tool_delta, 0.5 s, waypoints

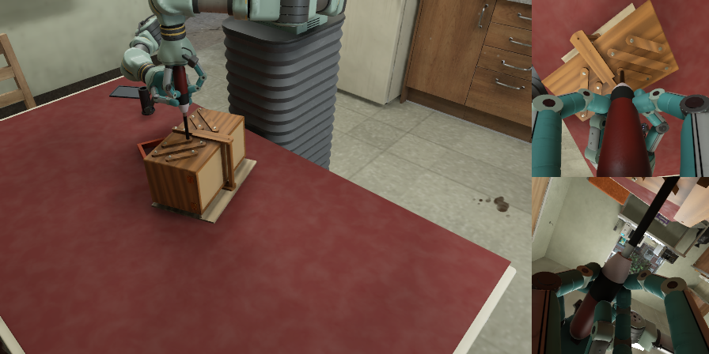R -217 535 1041, 71 10 -70, 70 1 71, 22, tips 0 -34 146, 9 8 141, -6 9 140. L -222 517 1033, 2 100 -2, -41 -1 -91, 25, tips 0 22 132, 18 -10 132, -17 -9 132. Base. Camera 835, 0 61 79, 100 1 0

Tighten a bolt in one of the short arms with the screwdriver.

R500502500499500501512t500504500i511504505m487502505 L499501507500500500485t500485490i480512484m516510488 B500500500
